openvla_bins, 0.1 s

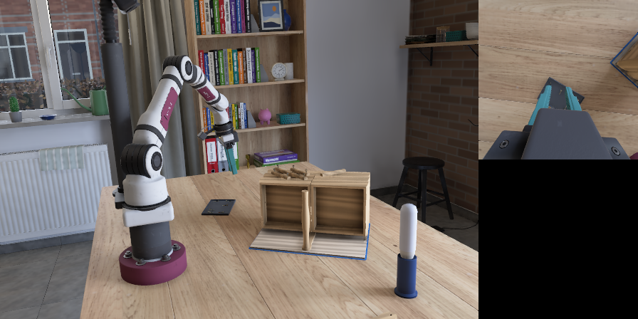R -22 35 1514, 21 92 33, 27 26 -93, 28. Camera 523, -6 -97 -23

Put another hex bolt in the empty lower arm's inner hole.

123 141 136 126 132 130 90
